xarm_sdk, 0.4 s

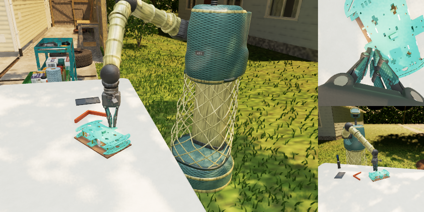R 902 -99 67, 4 3 -100, 63 -78 0, 6. Base. Camera 1633 642 599, -77 -50 -40, -56 83 3
arm.set_servo_cartesian([902.4, -99.4, 67.0, -180.0, -2.7, 38.8])
arm.set_gripper_position(48)
base.move(0.0, 0.0, 0.0)

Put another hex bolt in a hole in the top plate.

arm.set_servo_cartesian([901.5, -100.4, 65.5, -180.0, -2.8, 38.8])
arm.set_gripper_position(3)
